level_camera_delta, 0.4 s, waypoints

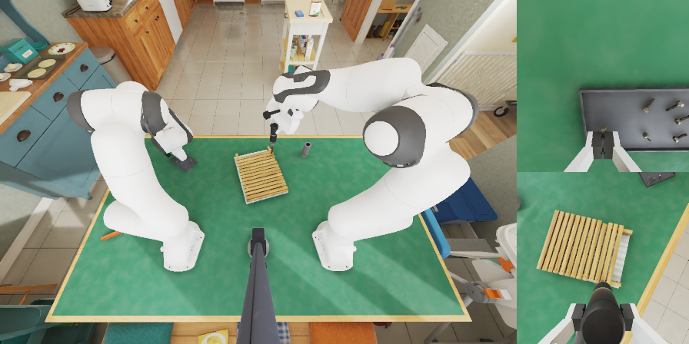R 81 630 617, -41 88 -23, -50 0 87, 36. L -503 867 620, 0 100 0, 80 0 -61, 2. Head 0 60. Camera 1656, 0 87 50, 100 0 0

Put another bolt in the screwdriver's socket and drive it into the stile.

R500506500500500500490 L500500500500500500498 E500500
